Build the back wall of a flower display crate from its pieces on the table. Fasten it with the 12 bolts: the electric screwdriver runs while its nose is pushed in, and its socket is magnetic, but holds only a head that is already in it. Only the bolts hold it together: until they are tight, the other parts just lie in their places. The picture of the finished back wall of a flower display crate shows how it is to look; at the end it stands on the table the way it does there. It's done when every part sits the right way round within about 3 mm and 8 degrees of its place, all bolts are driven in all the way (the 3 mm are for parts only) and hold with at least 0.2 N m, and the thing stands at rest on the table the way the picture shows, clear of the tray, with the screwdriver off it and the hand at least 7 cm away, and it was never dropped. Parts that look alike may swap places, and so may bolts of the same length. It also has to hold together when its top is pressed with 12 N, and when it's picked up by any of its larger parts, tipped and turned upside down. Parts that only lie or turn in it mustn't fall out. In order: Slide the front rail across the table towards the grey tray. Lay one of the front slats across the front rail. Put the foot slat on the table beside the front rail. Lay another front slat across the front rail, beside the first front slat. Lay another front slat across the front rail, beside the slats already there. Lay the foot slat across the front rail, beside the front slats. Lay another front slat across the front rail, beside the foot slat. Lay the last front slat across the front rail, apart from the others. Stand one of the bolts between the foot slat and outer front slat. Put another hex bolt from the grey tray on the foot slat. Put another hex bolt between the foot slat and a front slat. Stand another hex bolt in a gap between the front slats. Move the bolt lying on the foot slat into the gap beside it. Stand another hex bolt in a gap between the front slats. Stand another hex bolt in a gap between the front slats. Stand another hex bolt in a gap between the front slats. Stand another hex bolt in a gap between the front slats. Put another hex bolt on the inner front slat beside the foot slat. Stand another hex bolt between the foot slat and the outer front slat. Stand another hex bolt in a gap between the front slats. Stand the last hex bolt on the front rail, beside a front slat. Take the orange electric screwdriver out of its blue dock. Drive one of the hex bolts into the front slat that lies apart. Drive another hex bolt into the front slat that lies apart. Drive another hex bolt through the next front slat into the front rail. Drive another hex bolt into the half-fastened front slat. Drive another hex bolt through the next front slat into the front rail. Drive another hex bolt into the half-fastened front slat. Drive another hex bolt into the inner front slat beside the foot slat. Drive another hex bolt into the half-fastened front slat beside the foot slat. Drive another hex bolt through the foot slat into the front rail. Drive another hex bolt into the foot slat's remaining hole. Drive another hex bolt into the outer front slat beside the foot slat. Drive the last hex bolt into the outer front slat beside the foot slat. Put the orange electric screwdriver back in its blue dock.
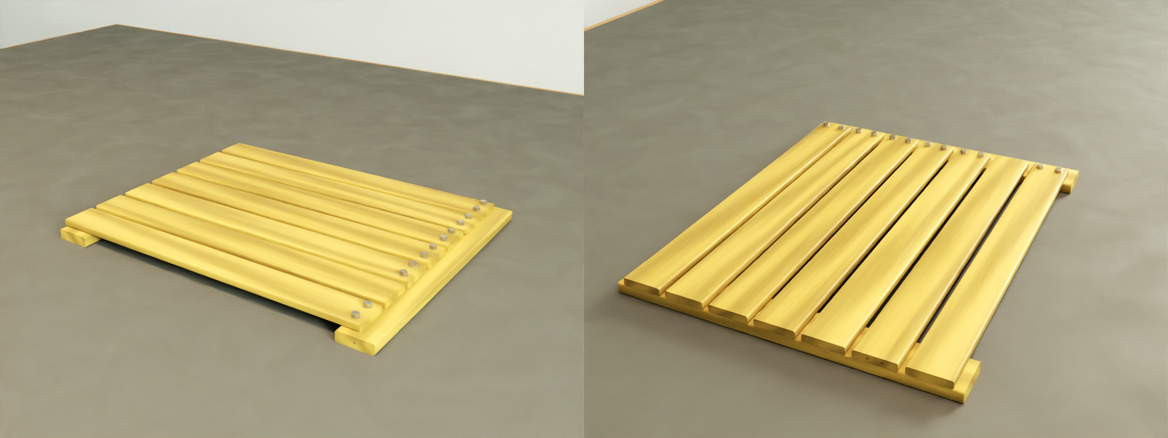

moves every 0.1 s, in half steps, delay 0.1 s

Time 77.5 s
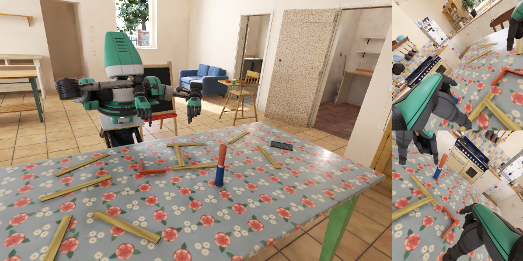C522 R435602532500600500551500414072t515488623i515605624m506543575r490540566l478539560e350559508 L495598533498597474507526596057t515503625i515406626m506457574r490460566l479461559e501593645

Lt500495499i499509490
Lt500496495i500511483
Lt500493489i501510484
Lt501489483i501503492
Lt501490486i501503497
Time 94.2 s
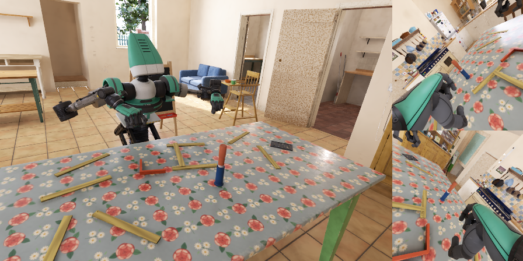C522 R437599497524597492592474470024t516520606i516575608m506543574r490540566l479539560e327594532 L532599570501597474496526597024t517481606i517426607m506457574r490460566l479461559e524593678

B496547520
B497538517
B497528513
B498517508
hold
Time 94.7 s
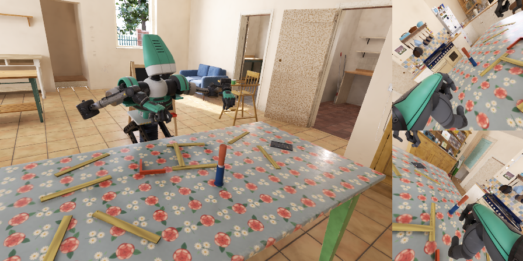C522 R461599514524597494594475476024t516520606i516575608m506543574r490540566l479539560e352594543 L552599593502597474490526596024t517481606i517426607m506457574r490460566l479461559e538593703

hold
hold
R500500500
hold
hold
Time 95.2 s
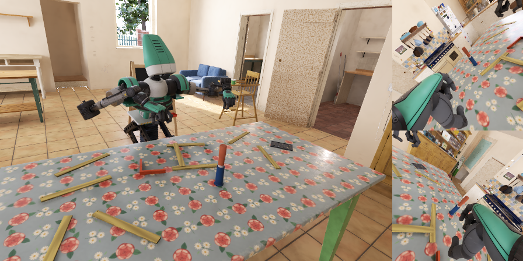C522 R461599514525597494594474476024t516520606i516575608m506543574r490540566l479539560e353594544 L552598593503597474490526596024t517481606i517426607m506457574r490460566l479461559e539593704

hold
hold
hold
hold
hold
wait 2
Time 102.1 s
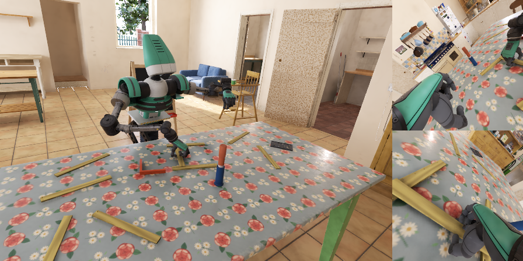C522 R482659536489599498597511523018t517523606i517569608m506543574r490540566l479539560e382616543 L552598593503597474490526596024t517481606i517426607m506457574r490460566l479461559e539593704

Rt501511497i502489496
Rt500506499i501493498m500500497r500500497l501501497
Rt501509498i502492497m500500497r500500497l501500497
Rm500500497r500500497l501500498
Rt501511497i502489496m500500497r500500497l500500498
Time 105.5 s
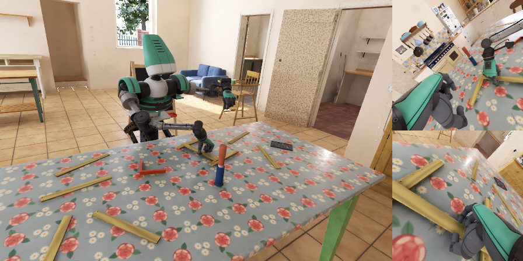C522 R518658548492599492570511571015t517526607i518566608m506545562r490543556l478541551e427610553 L552598593503597474490526596024t517481606i517426607m506457574r490460566l479461559e539593704

Rt501508497i500492497
R500502498t500502499i500497499
Rt500499500i500501500
R498502498500500500500t500498500
Rt499497500i500502500
Rt500498500
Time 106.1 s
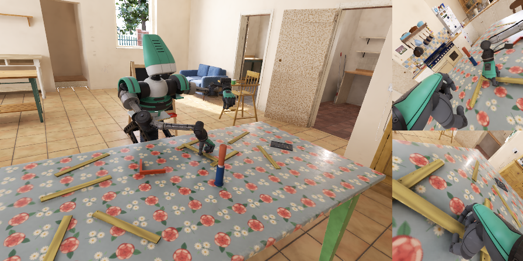C522 R519659548492599492569511571016t517525607i518568608m506545562r490543556l478541551e428610554 L552598593503597474490526596024t517481606i517426607m506457574r490460566l479461559e539593704

R500500500t500497500i500503500
Rt499495500i499506499m500499505r500499502l501498502
Rt500496500i499506499m500499506r500498506l500498505
Ri499503500m500500506r500499504
R500496500m500500506r500499503
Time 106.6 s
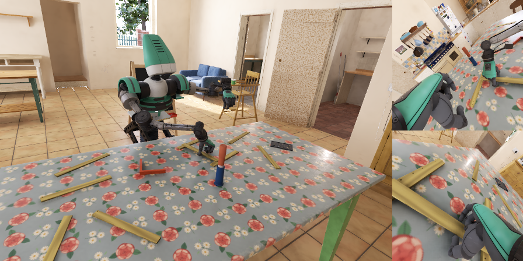C522 R519659548492599492569511571025t516520607i517574607m506544567r490542558l479540553e428610554 L552598593503597474490526596024t517481606i517426607m506457574r490460566l479461559e539593704

R498488500m500500505r500498504l500500502
R498478502m500499504
R500464500l501500502
R500454498r500500502
R500450498m500500501l500500502
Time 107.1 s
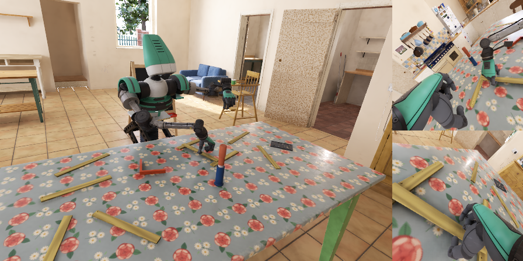C522 R519655548492599492569511571025t517519607i516575608m506543574r490539564l478539557e428608553 L552598593503597474490526596024t517481606i517426607m506457574r490460566l479461559e539593704

R500452500r500501501l500500502e502476489
R500462502r500501501
R498476502
R498488500
hold
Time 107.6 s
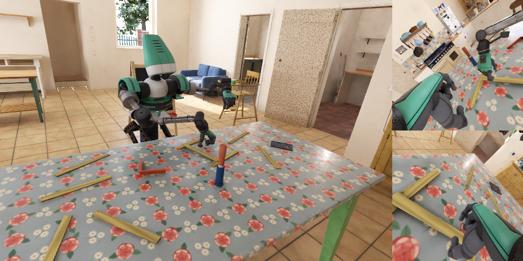C522 R519644548492599492569511571025t517519607i516575608m506543574r490540566l479539559e428604551 L552598593503597474490526596024t517481606i517426607m506457574r490460566l479461559e539593704

hold
hold
hold
hold
hold
hold
hold
hold
R500500500
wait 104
R496496499500502498500
R489490494500506498500
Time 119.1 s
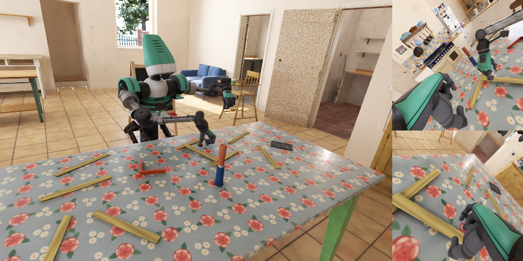C522 R519644548492599492569511571025t517519607i516575608m506543574r490540566l479539559e428604551 L552598593503597474490526596024t517481606i517426607m506457574r490460566l479461559e539593704

R475480487501512496500
R463470479503518493500
R447460470504526491500
R435450463504532489500
R428446460504534489500
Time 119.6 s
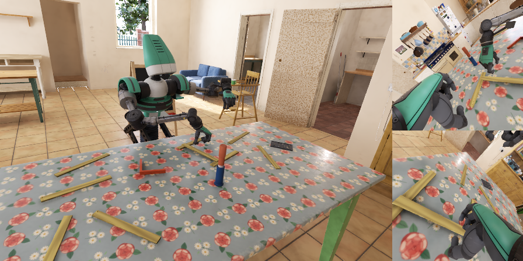C522 R512638544496600494579507561025t517519607i516575608m506543574r490540566l479539559e416606545 L552598593503597474490526596024t517481606i517426607m506457574r490460566l479461559e539593704

R430444459504534489500
R432444459505534487500
R430446459505534487500e411490484
R430448458506534489500
R430448458504536489500
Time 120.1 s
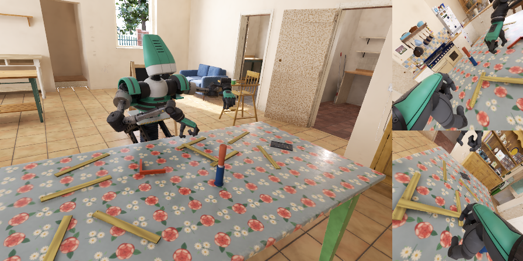C522 R493623533507600497594494533025t517519607i516575608m506543574r490540566l479539559e392607539 L552598593503597474490526596024t517481606i517426607m506457574r490460566l479461559e539593704

R430448459504536489500
R431448461504534489500
R431446463504534489500
R431446463503534487500
R436450466504532489500
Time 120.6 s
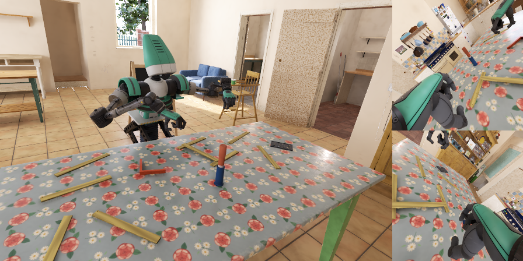C522 R475609522517598496598483500025t517519607i516575608m506543574r490540566l479539559e369602539 L552598593503597474490526596024t517481606i517426607m506457574r490460566l479461559e539593704

R443456471504528491500
R457468478503520493500
R472482485501512496500
R486490493502506498500
hold
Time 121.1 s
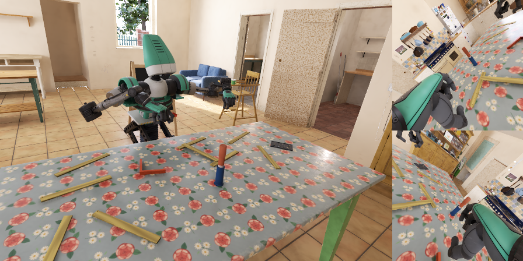C522 R462599515525597494594475478025t517519607i516575608m506543574r490540566l479539559e355596543 L552598593503597474490526596024t517481606i517426607m506457574r490460566l479461559e539593704

hold
hold
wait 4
B500501502
B501506512
B501515530
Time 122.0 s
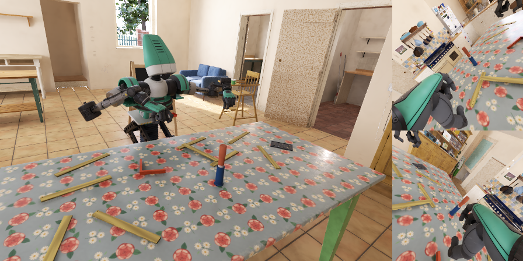C522 R462599515525597494594475477025t517519607i516575608m506543574r490540566l479539559e355596543 L552598593503597474490526596024t517481606i517426607m506457574r490460566l479461559e539593705

B502523546
B502527555
B502527555
B502523546
B501514529
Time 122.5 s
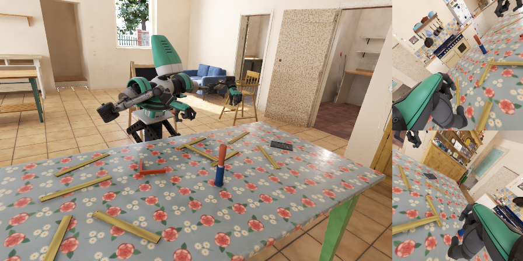C522 R490599529525597498596475491025t517519607i516575608m506543574r490540566l479539559e383596542 L569599620506597475476526594024t517481606i517426607m506457574r490460566l479461559e539593731

B501507515
B503508518
B505516533
B507523548
B508526555
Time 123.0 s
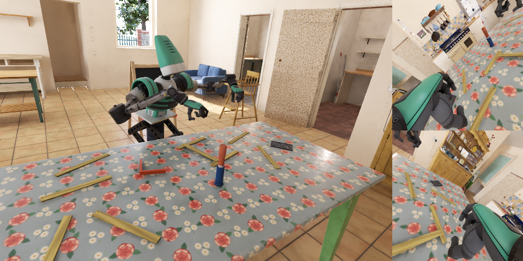C522 R511599542526597501597474502025t517519607i516575608m506543574r490540566l479539559e401596543 L577598641510597477465525590024t517481606i517426607m506457574r490460566l479461559e537593746

B508525553
B506520542
B504511525
hold
hold
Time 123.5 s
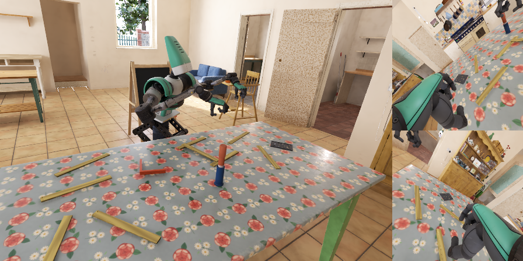C522 R541598566524597504595475518025t517519607i516575608m506543574r490540566l479539559e431596547 L591599675513597477451526583024t517481606i517426607m506457574r490460566l479461559e532593770

hold
hold
hold
hold
hold
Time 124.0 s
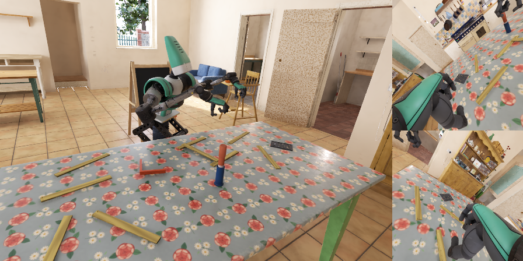C522 R541599566525597505595475518025t517519607i516575608m506543574r490540566l479539559e431596547 L590598675513597478450526583024t517481606i517426607m506457574r490460566l479461559e532593770

hold
hold
hold
hold
hold
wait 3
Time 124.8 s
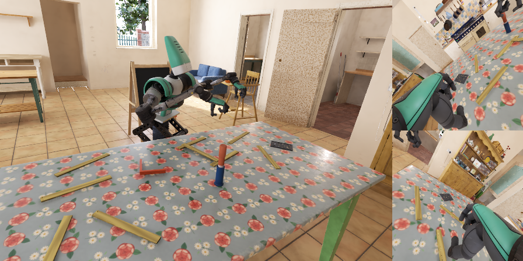C522 R540599565525597505595475518025t517519607i516575608m506543574r490540566l479539559e431596547 L590598675513597478451526583024t517481606i517426607m506457574r490460566l479461559e532593770

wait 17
R500500502
R506504509500504500500
R512512518500506502500
R523522530501512504500
R531532542501516506500
R543540556501522506500
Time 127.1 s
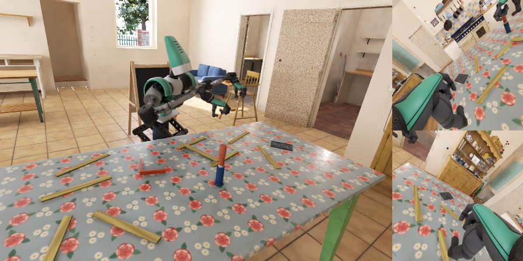C522 R544602570523597504597477512025t517519607i516575608m506543574r490540566l479539559e435598547 L590598675513597478451526583024t517481606i517426607m506457574r490460566l479461559e532593770

R550546563501524506500
R555550566502526508500
R555552566502526508500
R555552566502528508500
R555552566502528508500
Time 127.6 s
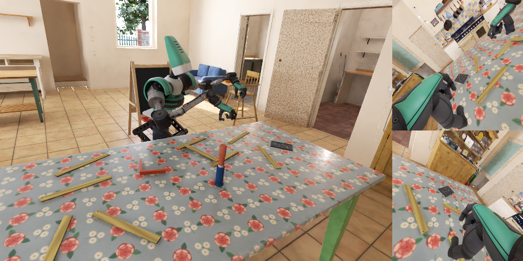C522 R556614585517599501598483491025t517519607i516575608m506543574r490540566l479539559e454606553 L590598675513597478451526583024t517481606i517426607m506457574r490460566l479461559e532593770

R553550567501526506500
R551550569501526506500
R553550569502526508500
R555550568500526508500e577508566
R555550568500526508500
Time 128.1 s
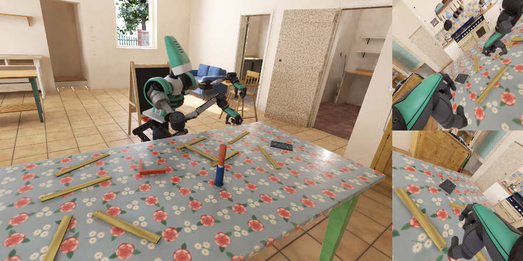C522 R572629605509600500593492465025t517519607i516575608m506543574r490540566l479539559e475612567 L590598675513597478451526583024t517481606i517426607m506457574r490460566l479461559e532593770

R553550569501526506500
R551552567501526506500
R548550562502526508500
R544544552501522506500
R535534542501516504500
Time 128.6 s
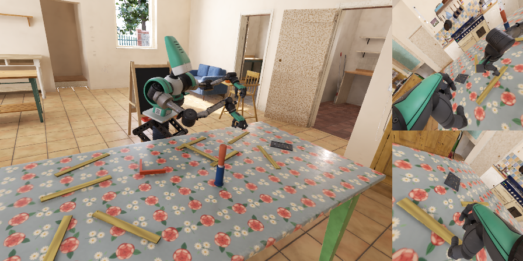C522 R584642621502600499584498445025t517519607i516575608m506543574r490540566l479539559e493613588 L590598675513597478451526583024t517481606i517426607m506457574r490460566l479461559e532593770

R524522528500512502500
R513514516500508502500
R505506505
hold
hold
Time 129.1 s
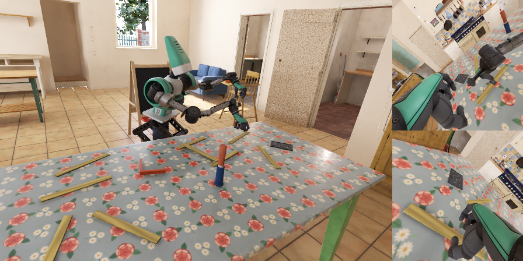C522 R590647628499600499578500437025t517519607i516575608m506543574r490540566l479539559e498612599 L590598675513597478451526583024t517481606i517426607m506457574r490460566l479461559e532593770

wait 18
R500500500
R500506500
R500514502e498500498
R500530502
R502542502
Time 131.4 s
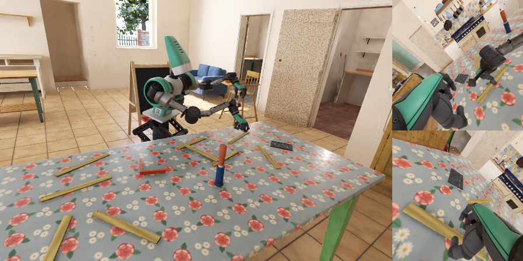C522 R590649628499600500578500437025t517519607i516575608m506543574r490540566l479539559e498612599 L590598675513597478451526583024t517481606i517426607m506457574r490460566l479461559e532593770

R501546504
R501542504502498498500
R500534502
R500524498500500500500
R500512500e502496500
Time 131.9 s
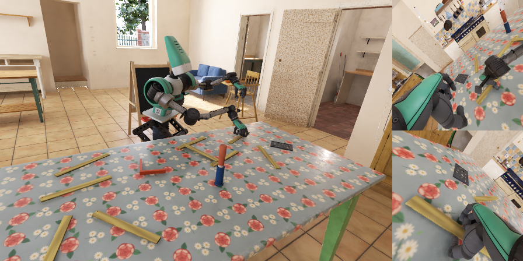C522 R590660628500600500578500438025t517519607i516575608m506543574r490540566l479539559e496616600 L590598675513597478451526583024t517481606i517426607m506457574r490460566l479461559e532593770

R500508500
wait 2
Rt500501500i500499501
Rt500504500i500495501
Rt501506500i501494501
Rt501509500
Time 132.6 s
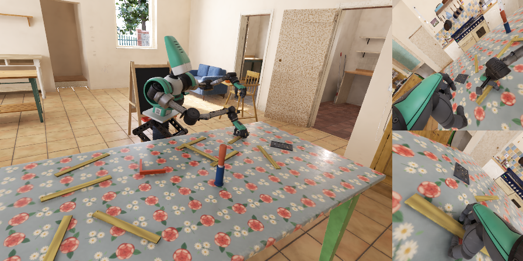C522 R590661628500600500578500438024t517519606i516574607m506543574r490540566l479539559e497615600 L590598675513597478451526583024t517481606i517426607m506457574r490460566l479461559e532593770

Ri501495501
Rt500501500i500495500
Rt499496499i500498499
Rt499499498i500497498m500500498r500500498l500500498
Rt500503498i501496498m500500497r500500497l501500497
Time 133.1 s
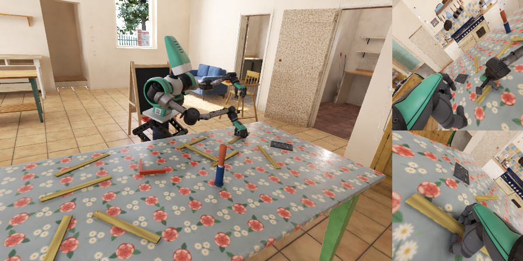C522 R591661628500600500578500438015t517526607i517568608m506543574r490540566l479539559e497615600 L590598675513597478451526583024t517481606i517426607m506457574r490460566l479461559e532593770

Rm500500497
Rt501505499i501495499m500500497r500500497l501501497
R500502500i501494499m500500497r500500497
Rm500500497r500500497l500500498
Rm500500497r500500497l500500498
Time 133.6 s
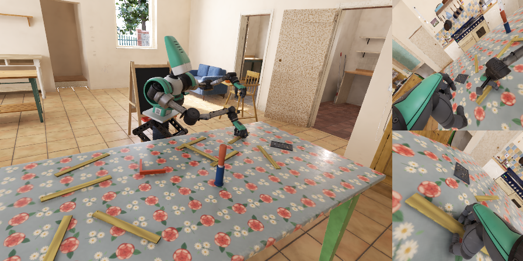C522 R590662628500600500578500438015t517526606i518567607m506544570r490540562l479540555e497615600 L590598675513597478451526583024t517481606i517426607m506457574r490460566l479461559e532593770

Rm500500497l500500498
Rm500500497r500501497l500501498
Rm500500497l500501498
R500500500m500500497
R500496500m500501498r499501499l500501499
